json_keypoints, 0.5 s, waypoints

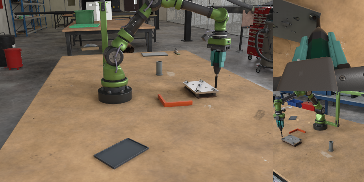R 488 -86 927, 1 1 -100, 50 -87 0, 34. Camera -70 -1216 1199, 14 94 -32, 99 -15 -2
{"arm": {"points": [487.2, -86.5, 1047.3, 474.5, -62.2, 927.3, 501.7, -109.3, 927.2]}}

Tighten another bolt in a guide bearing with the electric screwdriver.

{"arm": {"points": [482.3, -86.4, 1052.3, 478.3, -77.1, 932.3, 488.3, -94.4, 932.3]}}
